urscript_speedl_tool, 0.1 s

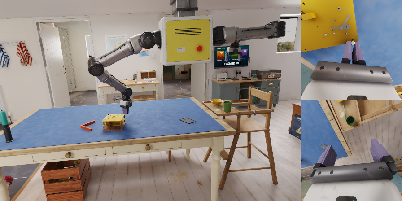R 682 134 1666, 2 98 17, 100 0 -8, 94. L -228 488 1494, -13 99 6, 44 0 90, 8. Base. Camera 587, -1 26 97, 100 5 0

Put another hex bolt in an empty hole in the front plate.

speedl(in_tool([0.000, 0.000, 0.000, 0.00, 0.00, 0.00]), a=5) # right
rq_move(0) # right
speedl(in_tool([-0.002, 0.009, -0.001, 0.00, 0.00, 0.00]), a=5) # left
rq_move(255) # left
set_base([0.000, 0.000, 0.00])
